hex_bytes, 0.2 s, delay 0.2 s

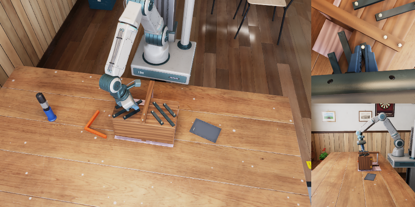R -90 961 712, 39 91 17, 38 1 -93, 6. Base. Camera 1937, 0 80 60, 100 0 0

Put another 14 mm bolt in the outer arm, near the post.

7F180F82C800800800FFF800800800
